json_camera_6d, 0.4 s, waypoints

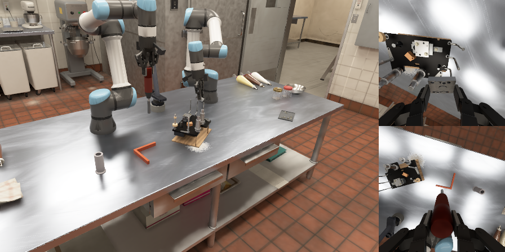R -188 -256 1215, -5 88 47, -60 35 -72, 37. L 64 -180 1549, 12 93 36, 27 -38 88, 45. Camera 775, 4 -89 -46
{"right": {"position": [-0.188, -0.256, 1.215], "rotation": [0.799, 0.320, -0.508, -0.599, 0.349, -0.721], "gripper": 0.037}, "left": {"position": [0.064, -0.180, 1.549], "rotation": [-0.955, 0.005, 0.297, 0.273, -0.377, 0.885], "gripper": 0.045}}

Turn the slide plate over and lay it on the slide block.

{"right": {"position": [-0.188, -0.258, 1.215], "rotation": [0.799, 0.316, -0.511, -0.598, 0.345, -0.723], "gripper": 0.000}, "left": {"position": [0.007, -0.141, 1.532], "rotation": [-0.861, 0.210, 0.463, 0.354, -0.406, 0.842], "gripper": 0.036}}
